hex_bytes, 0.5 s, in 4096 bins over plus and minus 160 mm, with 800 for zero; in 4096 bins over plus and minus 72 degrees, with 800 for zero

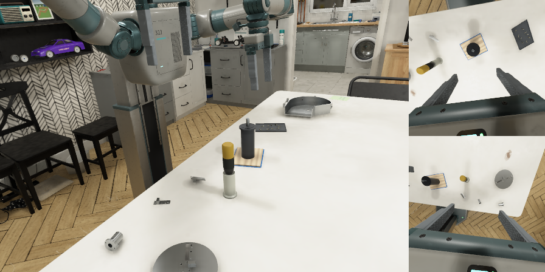R -91 96 712, 0 100 0, -55 0 -84, 128. L 185 248 967, 7 100 -4, 55 0 84, 112. Base. Camera 563, -3 42 91, 100 8 0

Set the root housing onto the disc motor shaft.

8008008008008008000008B0752C097FA7B77FF1A0800800800
